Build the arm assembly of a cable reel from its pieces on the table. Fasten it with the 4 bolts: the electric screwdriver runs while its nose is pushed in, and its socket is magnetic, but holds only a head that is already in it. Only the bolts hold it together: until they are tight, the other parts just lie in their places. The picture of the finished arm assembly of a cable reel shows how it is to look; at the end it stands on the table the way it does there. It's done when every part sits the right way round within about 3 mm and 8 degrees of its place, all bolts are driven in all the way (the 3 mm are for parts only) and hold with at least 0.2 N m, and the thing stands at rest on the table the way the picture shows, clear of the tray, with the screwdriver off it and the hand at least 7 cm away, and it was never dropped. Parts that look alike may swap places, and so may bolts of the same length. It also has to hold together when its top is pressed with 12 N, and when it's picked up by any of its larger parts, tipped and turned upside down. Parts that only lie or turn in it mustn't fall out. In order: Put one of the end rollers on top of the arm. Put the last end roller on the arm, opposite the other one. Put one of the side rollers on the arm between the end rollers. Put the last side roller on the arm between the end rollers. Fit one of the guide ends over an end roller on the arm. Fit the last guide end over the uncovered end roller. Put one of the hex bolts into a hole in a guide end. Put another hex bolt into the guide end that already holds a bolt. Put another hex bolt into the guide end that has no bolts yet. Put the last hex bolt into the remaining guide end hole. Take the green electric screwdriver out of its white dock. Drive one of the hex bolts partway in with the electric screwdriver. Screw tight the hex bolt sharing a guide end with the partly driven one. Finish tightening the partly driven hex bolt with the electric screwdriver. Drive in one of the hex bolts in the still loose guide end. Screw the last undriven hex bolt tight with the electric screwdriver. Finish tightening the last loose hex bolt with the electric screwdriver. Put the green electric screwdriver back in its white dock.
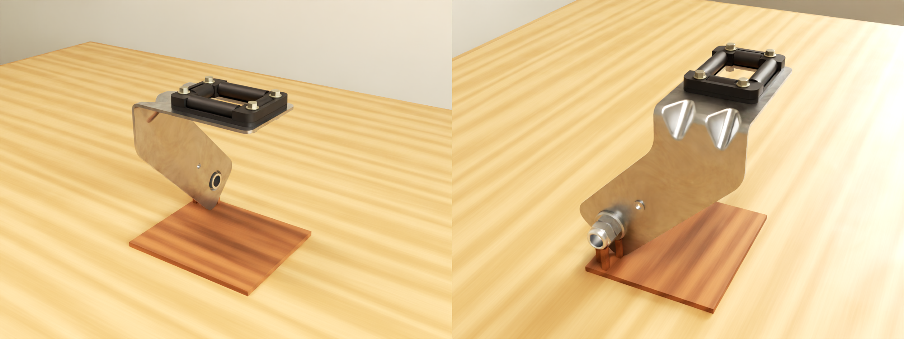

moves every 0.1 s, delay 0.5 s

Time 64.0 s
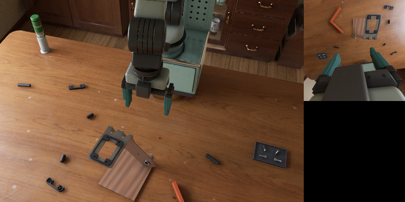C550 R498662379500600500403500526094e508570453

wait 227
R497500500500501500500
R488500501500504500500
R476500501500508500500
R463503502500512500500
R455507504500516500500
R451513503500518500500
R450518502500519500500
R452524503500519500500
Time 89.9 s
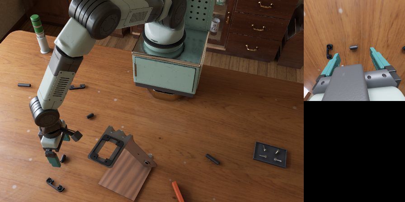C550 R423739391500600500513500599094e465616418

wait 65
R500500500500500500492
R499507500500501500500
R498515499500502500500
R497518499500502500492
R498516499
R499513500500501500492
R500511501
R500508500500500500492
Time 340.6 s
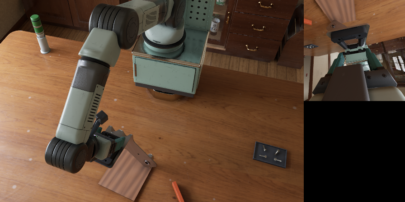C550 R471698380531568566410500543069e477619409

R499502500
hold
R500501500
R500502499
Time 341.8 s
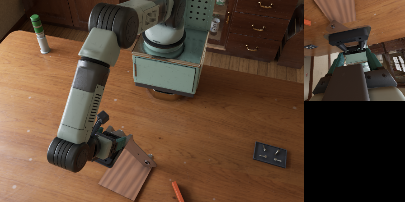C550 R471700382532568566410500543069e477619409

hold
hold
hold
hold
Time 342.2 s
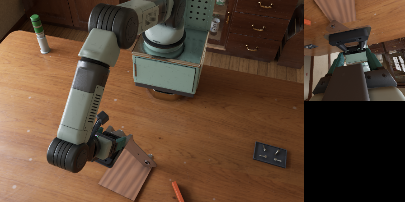C550 R471700382532568566410500543069e477619409

hold
R500499500
hold
R500499500
hold
R501500500
R501501500
hold
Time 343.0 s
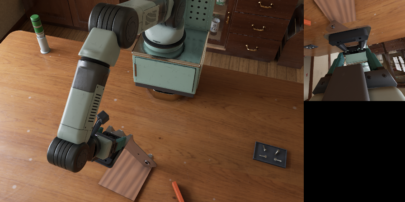C550 R471700382532568566410500543069e477619409

R500502500
R500502500
R500502500
R500502500
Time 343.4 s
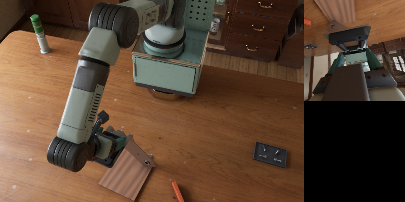C550 R472700382532568566410500543069e477619409

hold
R500502500
hold
R499503500
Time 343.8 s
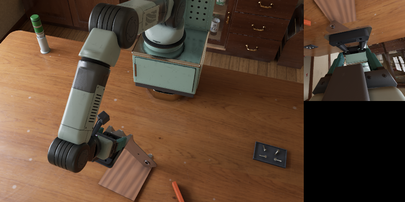C550 R472700382532568566410500543069e477619409

hold
R500500500500500500500
hold
hold
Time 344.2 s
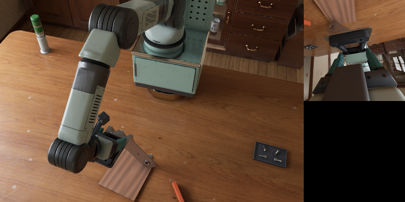C550 R472701382532568566410500543069e477620409

hold
hold
hold
hold
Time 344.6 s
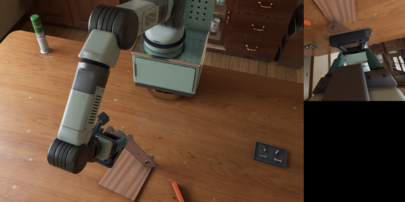C550 R472701382532568566410500543069e477620409

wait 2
R500499500
hold
R500499501
hold
R500501501
R500502500
hold
R499501500
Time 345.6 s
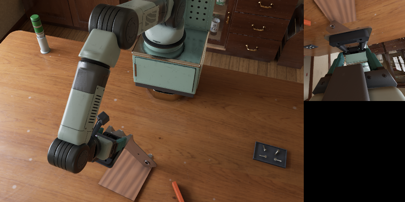C550 R472700382532568566410500543069e477619409

R499502500
R499503500
hold
R500500500500500500500
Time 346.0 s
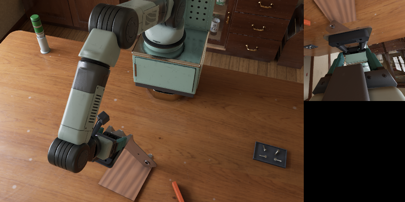C550 R472701382532568566410500543069e477619409

hold
hold
hold
hold
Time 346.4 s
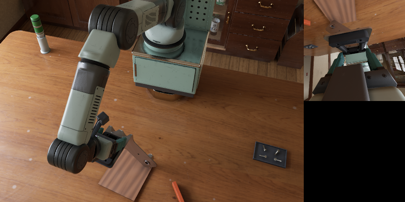C550 R472701382532568566410500543069e477620409

hold
hold
hold
R500500500499500501500
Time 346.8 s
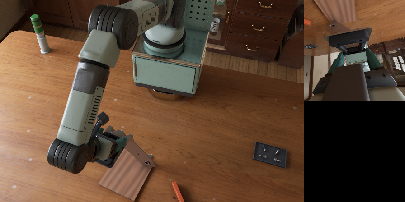C550 R472701382532568566410500543069e477620409

R500499500
R500499499
R499500498
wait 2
R500501499
R500502499
R500503499
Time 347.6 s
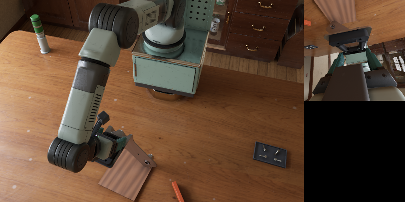C550 R472700381531569566410500543069e477619409

hold
R500500500500500500500
hold
hold
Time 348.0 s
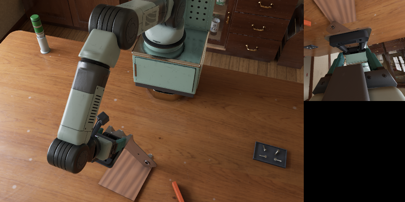C550 R471701381532568566410500543069e477620409

hold
hold
hold
hold
hold
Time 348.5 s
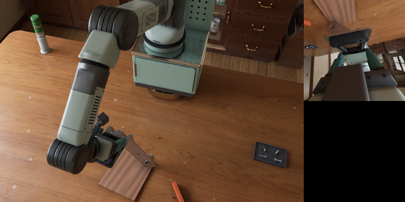C550 R471701381532568566410500543069e477620409

R500500499499500500500
R500499499
R501499500
R501499502
R501500502
R501501501
R501502500
R500502500
R500503500
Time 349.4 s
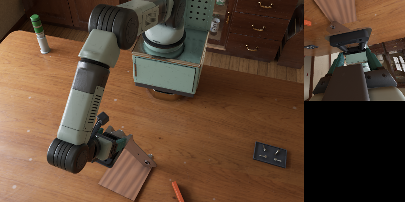C550 R472700381532568566410500544069e477619409

R500503501
R500504501
R500500500
R500500501
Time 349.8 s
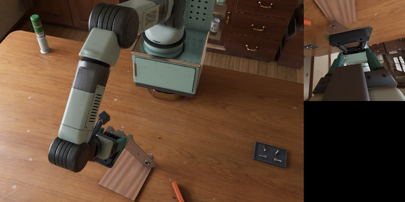C550 R472701382532568566410500543069e478619409

hold
hold
hold
hold
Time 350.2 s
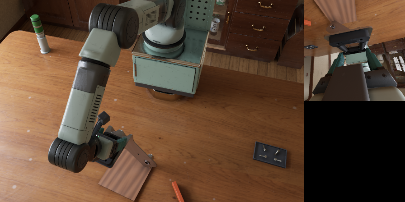C550 R472701382532568566410500543069e477619409

hold
hold
R499499500
hold
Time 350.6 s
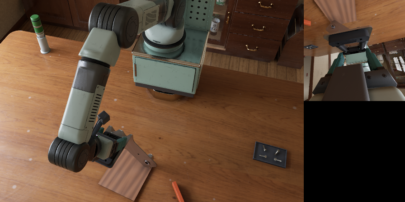C550 R472701382532568566410500543069e477619409

R498499500
hold
R498501501
hold
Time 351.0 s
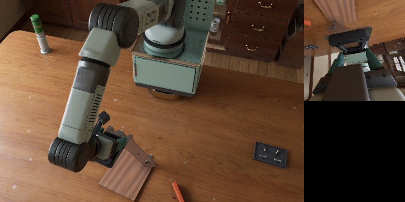C550 R472701382532568566410500543069e477619409

R499502500
hold
R500502500
hold
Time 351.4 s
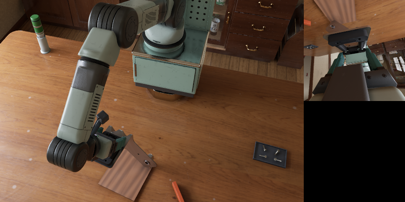C550 R471700382532568565410501543069e477619409

R499503501
R499504501
R500500500500500500500
hold
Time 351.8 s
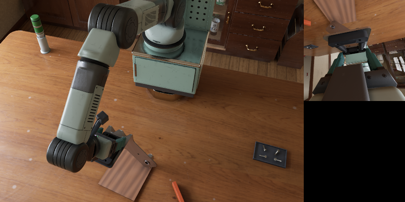C550 R471701382532568566410501544069e477619409

hold
hold
hold
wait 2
R499500501
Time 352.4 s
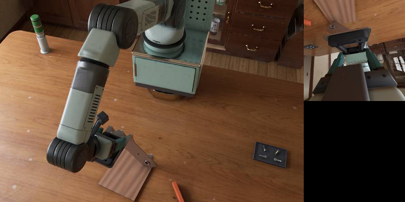C550 R471701382532568566410501544069e477619409

hold
R499499501
R500499499
R500499497
R500501498
hold
R500502500
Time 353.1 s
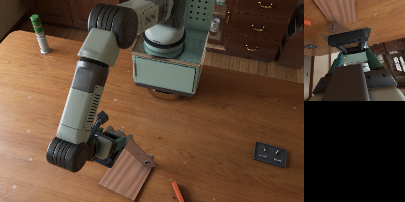C550 R471701382532568565410501544069e477619409

hold
R500502500
R500503500
hold
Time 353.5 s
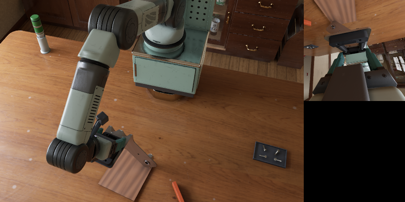C550 R471701381532568566410501544069e477620409

R500500500
hold
hold
hold
hold
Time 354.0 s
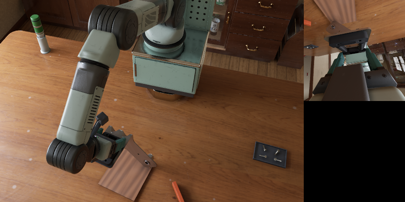C550 R471701381532568566410501544069e477620409

hold
hold
hold
hold
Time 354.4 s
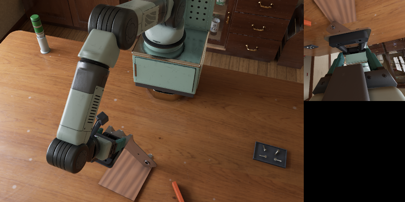C550 R471701381532568566410501544069e477620409

R500499500
R500499501
R500499503
R500500503
R500501501
hold
R499502500
R500502500
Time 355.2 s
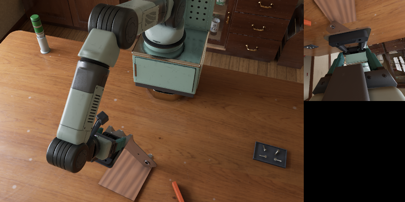C550 R471700382532568566410501544069e477619409

R500502500
R500503500
R500504501
R500500500500500500500
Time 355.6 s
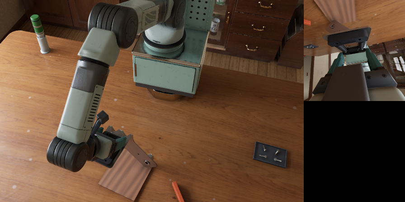C550 R471701382532568565410501544069e477619409

hold
hold
hold
hold
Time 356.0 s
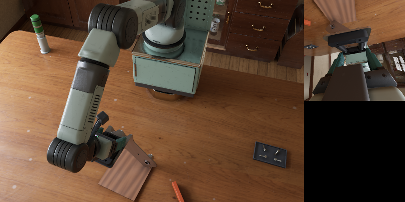C550 R471701382532568566410501544069e477619409

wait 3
R500500501
hold
R499499500500500501500
R499499497
R499499496
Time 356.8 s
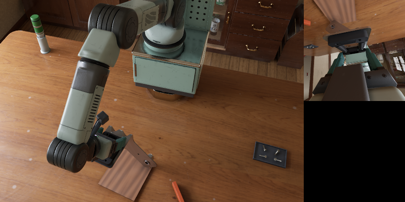C550 R471701382532568566410501544069e477619409

R500501498
hold
R500501499499499500500
R500501499
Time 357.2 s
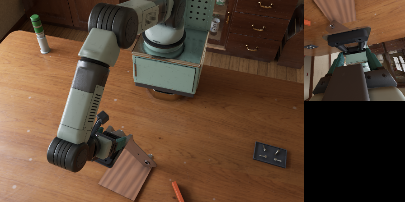C550 R471700382532568566410500544069e477619409

R500502499
R500503499
R500504499
R500500499
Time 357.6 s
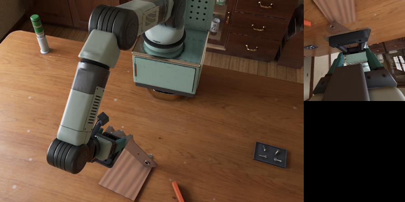C550 R471701381532568566410500544069e477620409

hold
hold
R500500499500500500500
hold
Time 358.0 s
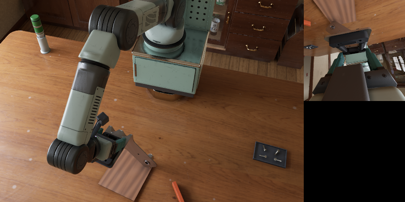C550 R471701381532568566410500543069e477620409

hold
hold
hold
hold
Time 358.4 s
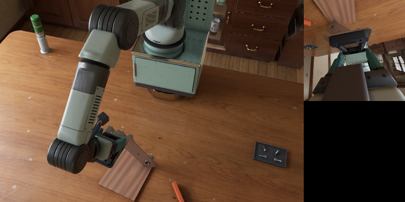C550 R471701381532568566410500543069e477620409

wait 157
R499501500
hold
R500501500
R500501501
R501501501
R501501502
hold
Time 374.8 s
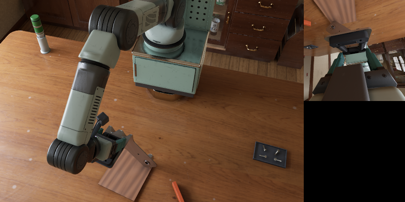C550 R471701381532568566410500543069e477620409

hold
hold
R501501501
R501501502
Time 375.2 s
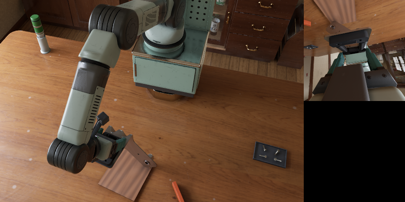C550 R472701381532568566410500543069e477619409

hold
hold
R500501501
hold
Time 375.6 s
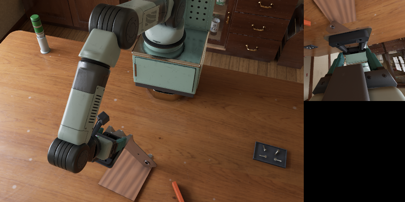C550 R472701382532568566410500543069e478619409

hold
hold
hold
hold
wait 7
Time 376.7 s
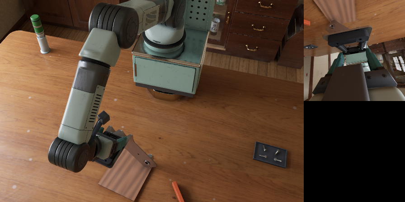C550 R472701382532568566410500543069e478619409

hold
hold
hold
hold
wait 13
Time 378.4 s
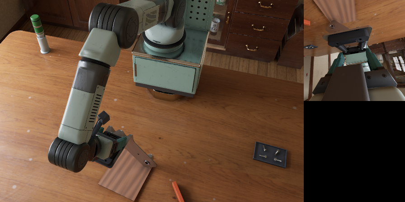C550 R472701382532568566410500543069e478619409

hold
hold
hold
hold
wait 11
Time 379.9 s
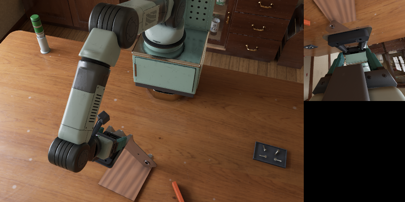C550 R472701382532568566410500543069e478619409

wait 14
R501501501
hold
hold
hold
R500500501
hold
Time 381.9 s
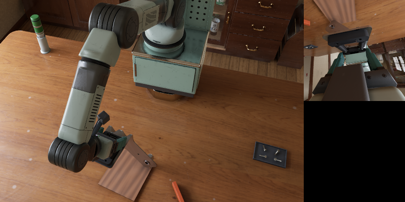C550 R472701382532568566410500543069e478619409

R500499501
hold
R500499500
R500499499
hold
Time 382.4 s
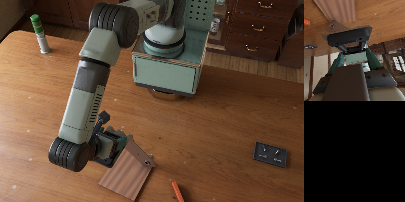C550 R472701383532568566410500543069e478618409

hold
R500500499
hold
R500500499
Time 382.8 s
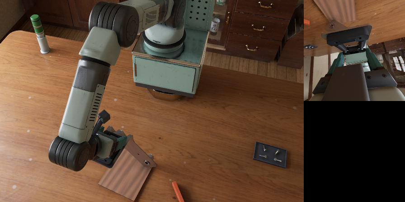C550 R472700383532568566410500543069e478618409

R499500499
R499500499
hold
hold
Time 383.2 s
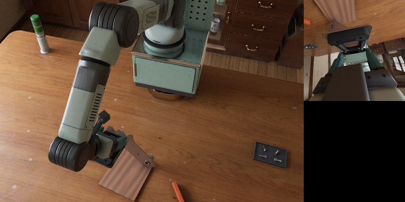C550 R472700382532568566410500543069e478618409

hold
hold
hold
hold
hold
